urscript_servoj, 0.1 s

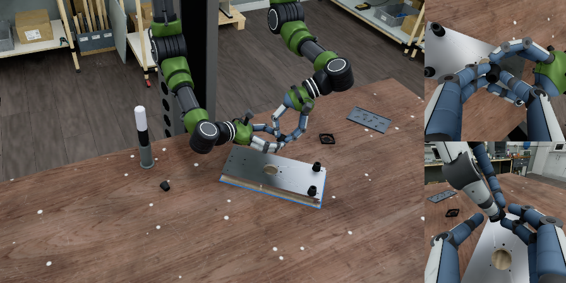R joints 14 6 72 75 -100 -11, 564 -110 911, 66 73 -20, 75 -65 9, 31, tips 0 -27 146, 12 28 147, -12 15 145. L joints -17 25 68 64 -98 63, 567 -99 931, 9 -51 -86, -68 -66 32, 13, tips 0 14 145, 12 -16 146, -12 -17 147. Torso joints 700. Base. Camera 1125 -775 1683, -59 44 -68, 58 81 2
servoj([0.2467, 0.0977, 1.2593, 1.3140, -1.7405, -0.1982]) # right
rq_move(192) # right
set_thumb([0.000, -0.027, 0.146]) # right
set_index([0.012, 0.028, 0.147]) # right
set_middle([-0.012, 0.015, 0.145]) # right
servoj([-0.2994, 0.4385, 1.1903, 1.1112, -1.7052, 1.0988]) # left
rq_move(229) # left
set_thumb([0.000, 0.014, 0.145]) # left
set_index([0.012, -0.016, 0.146]) # left
set_middle([-0.012, -0.017, 0.147]) # left
set_torso([0.700])
set_base([0.000, 0.000, 0.0000])

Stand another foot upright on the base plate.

rq_move(157) # right
set_thumb([0.000, -0.034, 0.146]) # right
set_index([0.012, 0.032, 0.147]) # right
set_middle([-0.012, 0.031, 0.147]) # right
rq_move(254) # left
set_thumb([0.000, 0.004, 0.141]) # left
set_index([0.012, -0.008, 0.143]) # left
set_middle([-0.012, -0.008, 0.143]) # left
set_base([0.000, 0.000, 0.0003])
